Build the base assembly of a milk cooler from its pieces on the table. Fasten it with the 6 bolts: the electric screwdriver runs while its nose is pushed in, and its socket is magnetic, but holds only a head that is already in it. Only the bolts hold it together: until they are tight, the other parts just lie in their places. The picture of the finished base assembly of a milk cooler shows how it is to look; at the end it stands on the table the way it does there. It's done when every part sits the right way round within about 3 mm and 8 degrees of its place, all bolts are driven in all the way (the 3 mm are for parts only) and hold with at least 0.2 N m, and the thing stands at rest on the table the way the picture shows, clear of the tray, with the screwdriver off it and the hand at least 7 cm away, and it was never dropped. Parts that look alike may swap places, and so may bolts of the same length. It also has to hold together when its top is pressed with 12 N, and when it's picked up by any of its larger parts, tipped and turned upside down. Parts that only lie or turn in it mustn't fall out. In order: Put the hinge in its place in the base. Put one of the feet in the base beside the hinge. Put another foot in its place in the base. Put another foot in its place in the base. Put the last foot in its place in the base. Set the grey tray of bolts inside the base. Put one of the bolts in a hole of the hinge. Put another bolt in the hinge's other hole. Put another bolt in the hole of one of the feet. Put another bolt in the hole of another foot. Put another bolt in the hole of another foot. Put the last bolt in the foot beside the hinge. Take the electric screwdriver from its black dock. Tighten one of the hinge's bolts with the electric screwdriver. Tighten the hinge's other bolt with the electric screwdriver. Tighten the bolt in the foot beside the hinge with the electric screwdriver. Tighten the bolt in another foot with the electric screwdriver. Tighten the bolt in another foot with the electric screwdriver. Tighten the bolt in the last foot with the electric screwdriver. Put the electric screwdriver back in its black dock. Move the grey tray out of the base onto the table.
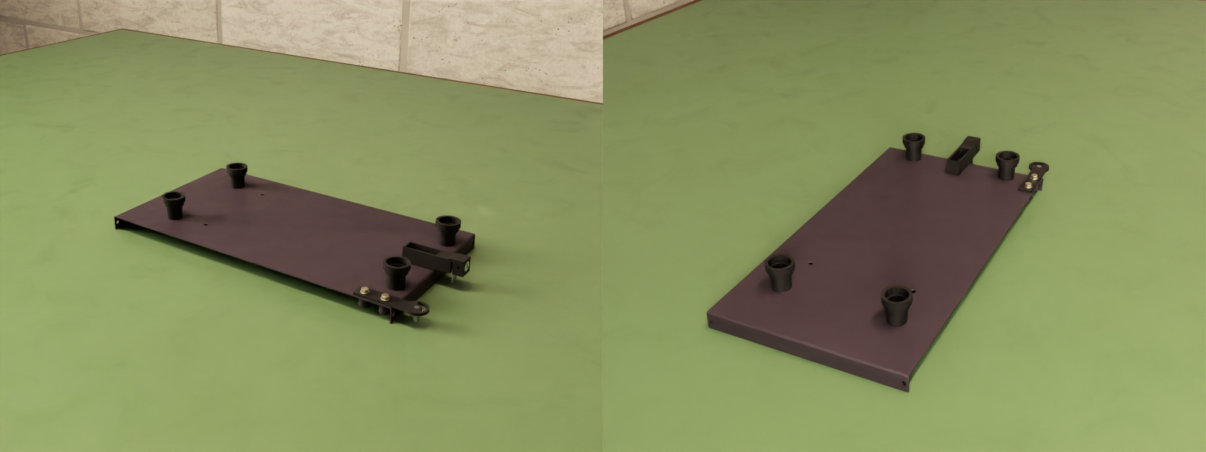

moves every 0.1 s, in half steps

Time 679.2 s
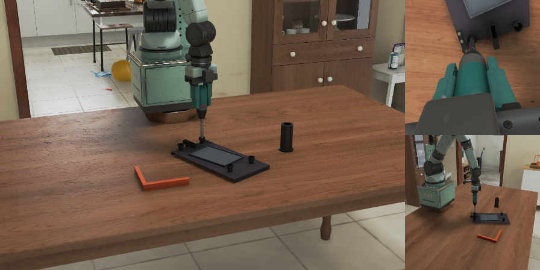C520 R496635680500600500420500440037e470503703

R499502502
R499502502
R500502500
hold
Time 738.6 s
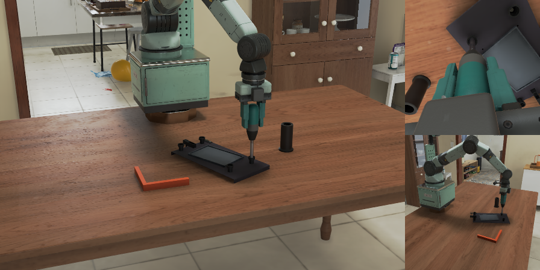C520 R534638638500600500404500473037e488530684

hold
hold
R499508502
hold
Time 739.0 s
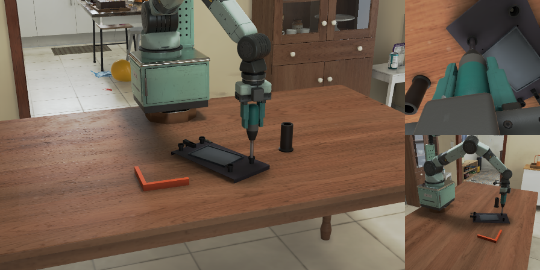C520 R534638638500600500404500473037e488530684

R499510502
hold
R499510502
hold
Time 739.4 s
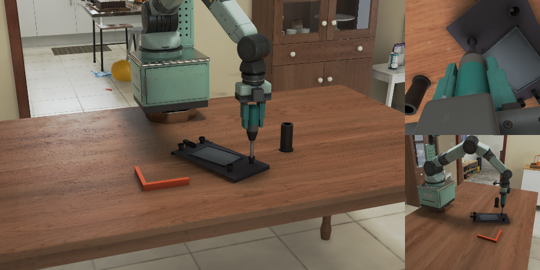C520 R534638638500600500404500473037e488530684

hold
hold
hold
hold
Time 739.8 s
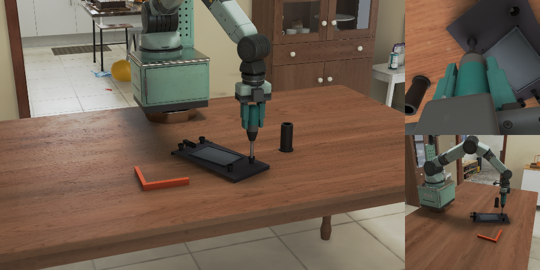C520 R534638638500600500404500473037e488530684

R499510502
hold
hold
hold
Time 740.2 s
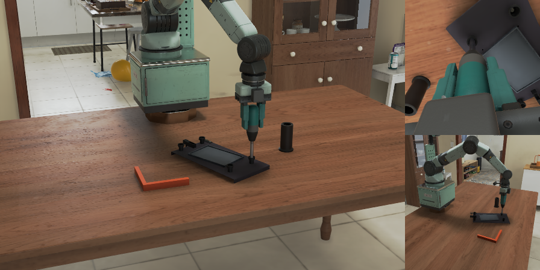C520 R534638638500600500404500473037e488531684

hold
hold
hold
hold
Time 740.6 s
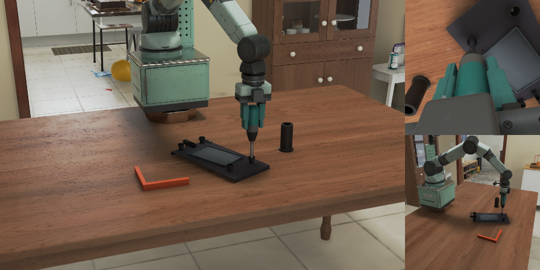C520 R534638638500600500404500473037e488531684

hold
hold
hold
hold
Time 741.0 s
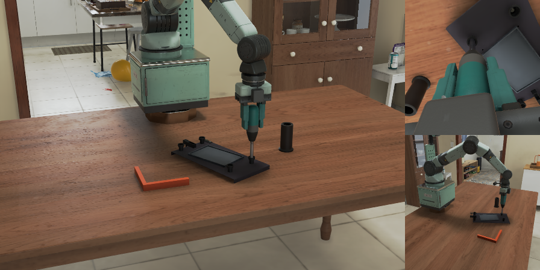C520 R534638638500600500404500473037e488531684

R499510502
hold
hold
hold
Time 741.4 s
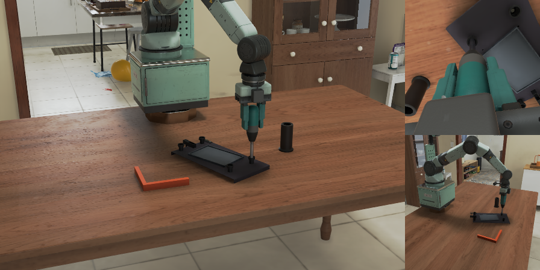C520 R534639638500600500404500473037e488531684

hold
R499510502
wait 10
R497510500
hold
hold
hold
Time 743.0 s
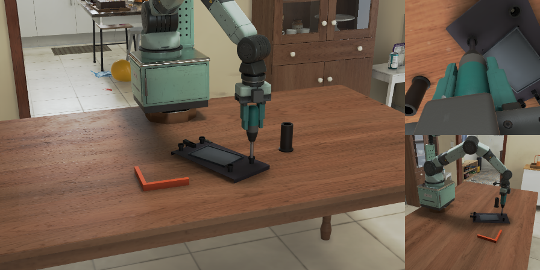C520 R534639638500600500404500473037e488531683

hold
hold
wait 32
R500498500
R500482500500500500500
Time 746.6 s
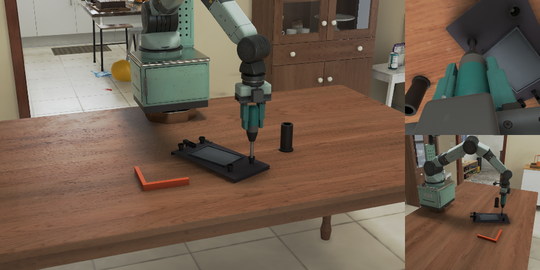C520 R534638638500600500404500473037e488530684

R500472500
R503464500
R508460506500496500500
R516456516500490500500
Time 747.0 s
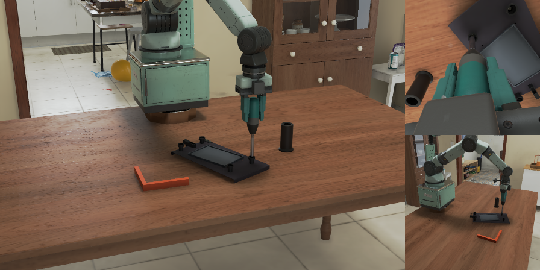C520 R535631639500600500404500472037e487527686

R529452534500484500500
R542448550500480500500
R552452559500480500500
R555458562502480501500
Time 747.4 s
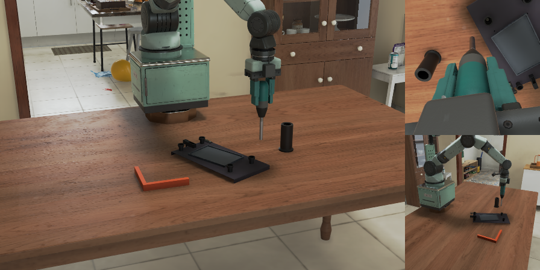C520 R543621648500600500409500459037e489520692

R559462567502482501500
R559464570500482500500
R561470571500480500500
R560480568500478500500
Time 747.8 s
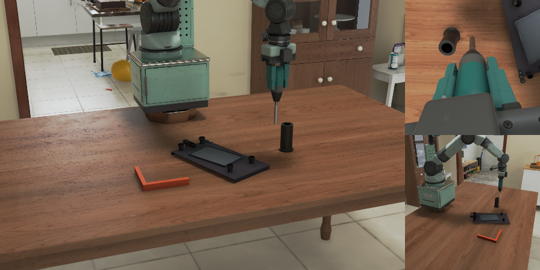C520 R556614663500600500415500447037e495516699

R554508560500478500500
R538540545500478500500e527522496
R518570525500486500500
R505584509
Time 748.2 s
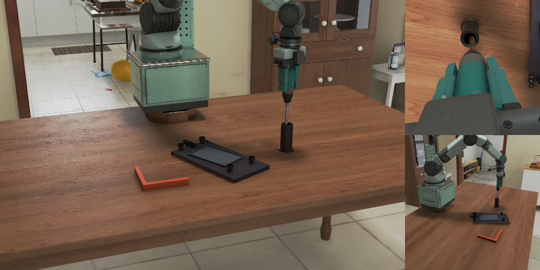C520 R564622672499600500424499435037e501519699

R502580501
R503566497
R504536498
R500514500
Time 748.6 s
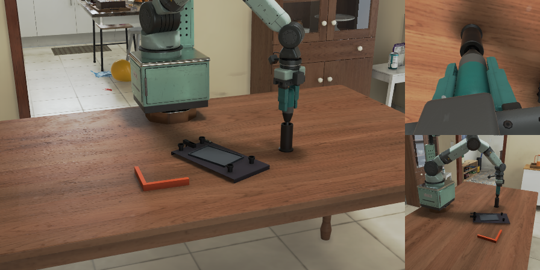C520 R565636672500600500424500435037e506527696

hold
hold
hold
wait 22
R502502501
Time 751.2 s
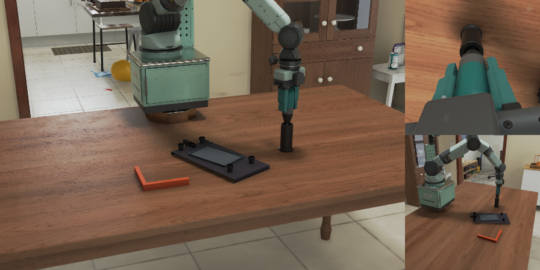C520 R565636672500600500424500435037e506527696

R502506501
R502510501
R500510500
R500510500
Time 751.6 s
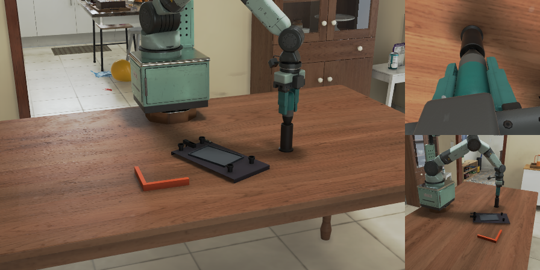C520 R565639672500600500424500435037e506528696

R500508500
R502504501
R500502500
R500502500
